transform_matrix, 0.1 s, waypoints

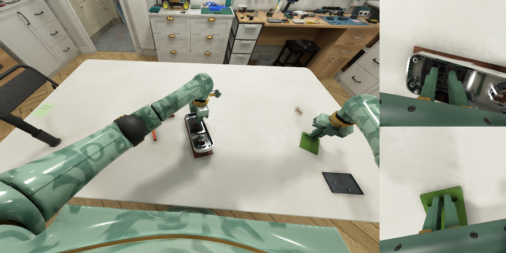R 509 -571 780, 3 -1 -100, -50 -87 0, 8. L 547 -11 811, 1 0 -100, -96 -29 -1, 20. Base. Camera 158 5 1311, 57 4 -82, 7 -100 0
right matrix: 0.865 -0.501 0.027 0.509 -0.501 -0.866 -0.013 -0.571 0.030 -0.003 -1.000 0.780; gripper: 0.008
left matrix: 0.293 -0.956 0.005 0.547 -0.956 -0.293 0.004 -0.011 -0.002 -0.006 -1.000 0.811; gripper: 0.020
base: 0.000 0.000 0.000

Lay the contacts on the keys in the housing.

right matrix: 0.865 -0.501 0.028 0.509 -0.501 -0.866 -0.013 -0.571 0.031 -0.002 -1.000 0.778; gripper: 0.009
left matrix: 0.293 -0.956 0.005 0.547 -0.956 -0.293 0.004 -0.011 -0.002 -0.006 -1.000 0.810
